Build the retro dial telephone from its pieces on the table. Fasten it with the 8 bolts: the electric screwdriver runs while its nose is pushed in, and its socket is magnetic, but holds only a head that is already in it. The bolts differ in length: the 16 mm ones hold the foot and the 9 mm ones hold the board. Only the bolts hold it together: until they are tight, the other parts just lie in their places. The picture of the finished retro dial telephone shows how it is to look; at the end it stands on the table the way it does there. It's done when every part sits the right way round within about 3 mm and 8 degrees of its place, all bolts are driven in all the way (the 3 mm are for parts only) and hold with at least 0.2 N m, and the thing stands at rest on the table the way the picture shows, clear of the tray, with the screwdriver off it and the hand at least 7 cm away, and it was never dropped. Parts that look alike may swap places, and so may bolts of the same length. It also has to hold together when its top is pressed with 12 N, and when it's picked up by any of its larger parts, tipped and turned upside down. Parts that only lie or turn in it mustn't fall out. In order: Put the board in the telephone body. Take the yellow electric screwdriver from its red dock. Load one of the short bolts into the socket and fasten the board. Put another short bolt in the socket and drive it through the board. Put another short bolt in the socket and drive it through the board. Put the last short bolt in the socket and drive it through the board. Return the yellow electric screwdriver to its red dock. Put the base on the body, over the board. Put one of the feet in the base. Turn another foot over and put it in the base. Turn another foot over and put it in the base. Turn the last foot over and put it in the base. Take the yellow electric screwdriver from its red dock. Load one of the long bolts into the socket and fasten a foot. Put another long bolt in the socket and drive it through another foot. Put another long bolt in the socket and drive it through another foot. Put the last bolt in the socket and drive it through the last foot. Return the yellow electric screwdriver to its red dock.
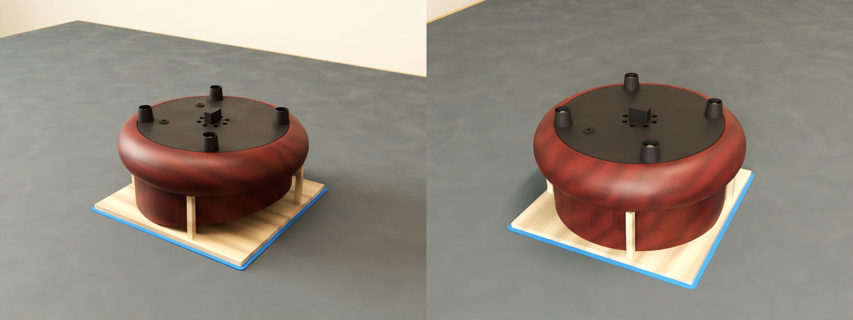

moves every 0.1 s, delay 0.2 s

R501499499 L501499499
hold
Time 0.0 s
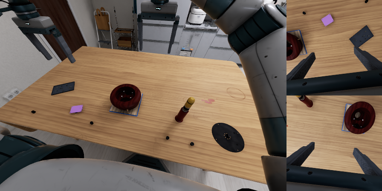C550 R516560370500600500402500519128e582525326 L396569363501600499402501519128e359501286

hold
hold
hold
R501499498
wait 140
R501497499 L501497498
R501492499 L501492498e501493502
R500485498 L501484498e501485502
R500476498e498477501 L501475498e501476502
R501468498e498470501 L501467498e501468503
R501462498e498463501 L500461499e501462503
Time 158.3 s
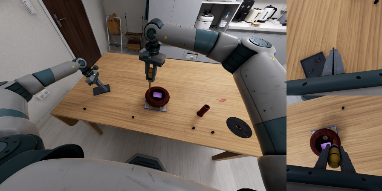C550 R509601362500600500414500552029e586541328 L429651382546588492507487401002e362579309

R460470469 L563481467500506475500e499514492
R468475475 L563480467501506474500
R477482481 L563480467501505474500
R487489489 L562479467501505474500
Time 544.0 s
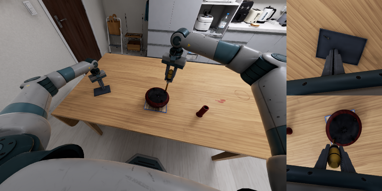C550 R546615376501600501414500552029e610553320 L406669406501600500426501433002e380584326

hold
R501498501
R501499501501500501500
R499499500
R499498498
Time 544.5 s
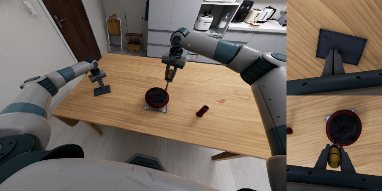C550 R545614376501600500414500552029e610553320 L406669406501600500425501433002e380584326

R498498496
R499498495
R501499495
R503499496
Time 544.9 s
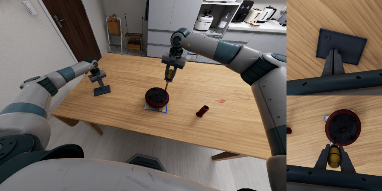C550 R545614376500600501414499552029e610553320 L406669406501600500425501433002e380584326

R505499498
R504499500
R503499501
R502500502
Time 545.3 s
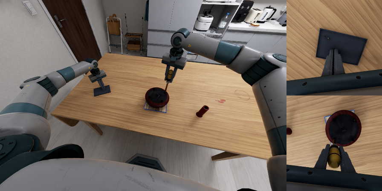C550 R546614375500600501414499552029e611553320 L406669406501600500426501433002e380584326

R500500502
R498500501
R497499500
R497498498
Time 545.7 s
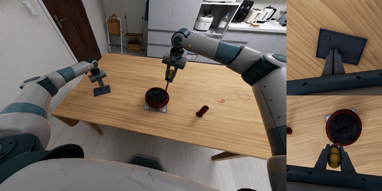C550 R546615376500600501415499552029e610553320 L406669406501600500426501433002e380584326

R498498496
R500498495
R502499495
R503499496
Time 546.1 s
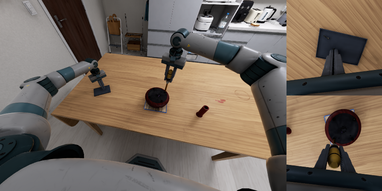C550 R545615376500600501414499552029e610553320 L406669406501600500426501433002e380584326

R504500498
R504500499
R503500501
hold
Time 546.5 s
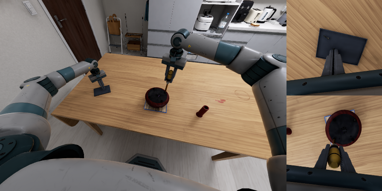C550 R545615375500600501414499552029e611553320 L406669406501600500426501433002e380584326

R500499500
R499499499
hold
hold
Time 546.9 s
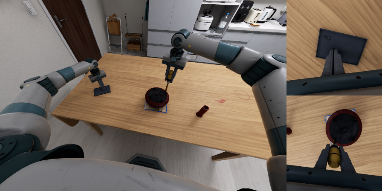C550 R546616376500600501415499552029e611553320 L406669406501600500426501433002e380584326

hold
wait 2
Re497506502
Le503499502
hold
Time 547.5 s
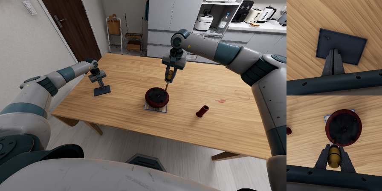C550 R546615376500600501414499552029e611553320 L406669406501600500425501433002e380584326

hold
hold
hold
hold
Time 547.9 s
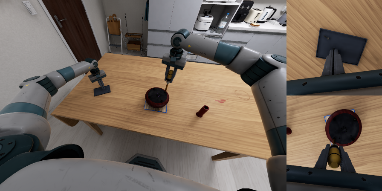C550 R545616376500600501414499552029e611554320 L406669406501600500426501433002e380584326

R500499499
R500500498
R500501498
hold
R501501499
hold
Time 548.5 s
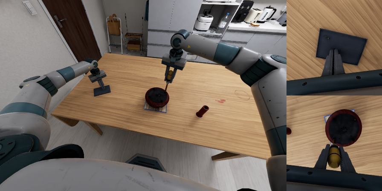C550 R545616376500600501414499552029e611554320 L406669406501600500426501433002e380584326

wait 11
R501501499
R501503499
R501504499
R501505499
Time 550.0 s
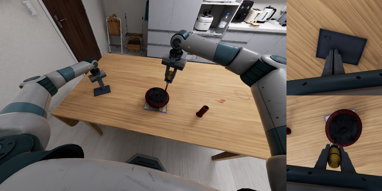C550 R545617376500600501414499552029e611554320 L406669406501600500426501433002e380584326

hold
R501504499
R501504498
R501505498
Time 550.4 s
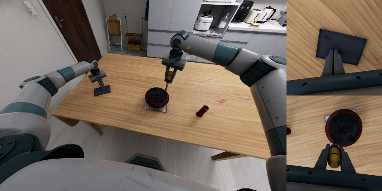C550 R546617376500600501414499552029e610555320 L406669406501600500426501433002e380584327

hold
hold
hold
R501504499
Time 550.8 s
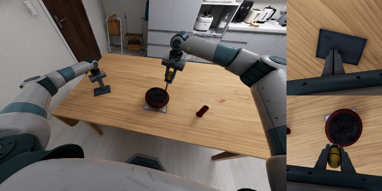C550 R546618376500600502414499552029e611555320 L406669406501600500426501433002e380584327

R501505499
hold
hold
hold
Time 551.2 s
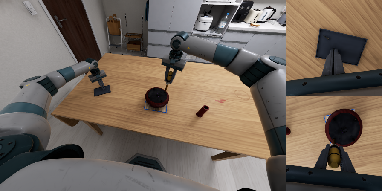C550 R546618376500600501414499552029e611555320 L406669406501600500426501433002e380584327

R501504498
hold
R501505498
hold
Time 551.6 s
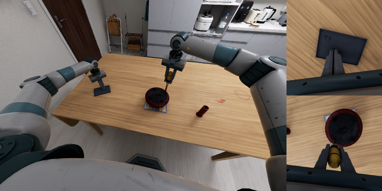C550 R546618376500600501414499552029e611555320 L406669406501600500426501433002e380584327

hold
hold
hold
hold
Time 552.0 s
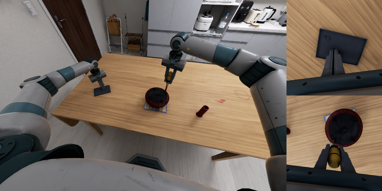C550 R546618376500600502414499552029e611555320 L407669406501600500426501433002e380584327

R501505499
hold
hold
hold
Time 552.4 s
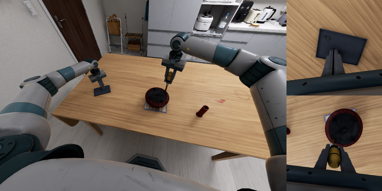C550 R546619376500600501414499552029e611555320 L407669406501600500426501433002e380584327

hold
hold
R501505498
hold
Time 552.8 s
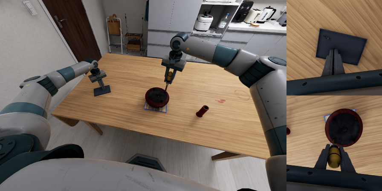C550 R546619376500600501414499552029e610556320 L407669406501600500426501433002e380584327

hold
hold
hold
hold
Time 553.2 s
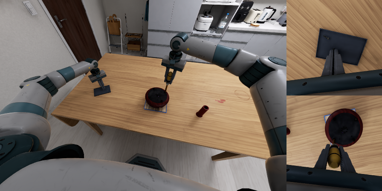C550 R546619376500600502414499552029e611556320 L407669406501600500426501433002e380584327

hold
hold
R501505498
hold
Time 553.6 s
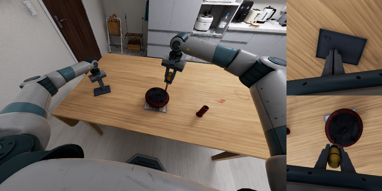C550 R546619376500600502414499552029e611556320 L407669406501600500426501433002e380584327

hold
hold
hold
hold
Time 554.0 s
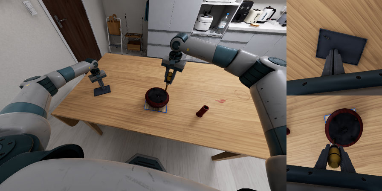C550 R546619376500600502414499552029e611556320 L407669406501600500426501433002e380584327

hold
R501504499
R501505499
hold
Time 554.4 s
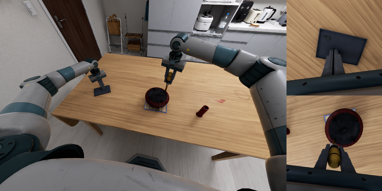C550 R546619376500600502414499552029e611556320 L407669406501600500426501433002e380584327

hold
hold
hold
hold
